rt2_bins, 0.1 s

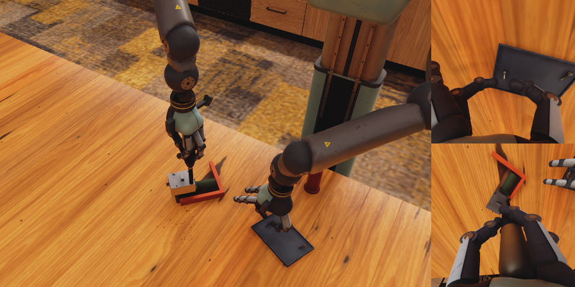R 538 -225 954, 0 -2 -100, 9 100 -2, 25, tips 0 -9 144, 23 2 146, 0 34 146, -23 -1 145. L 505 19 784, -3 -12 -99, 24 96 -12, 16, tips 0 18 129, 23 -103 129, 0 -16 130, -23 -102 129. Base. Camera 1121 245 1679, -61 -39 -69, -54 84 0

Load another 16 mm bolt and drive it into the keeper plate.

0 128 128 128 128 128 128 234 128 128 128 128 128 128 128 128 128 128 128 128 128 128 128 128 128 128 224 128 128 128 128 128 128 128 128 128 128 128 128 128 128 128
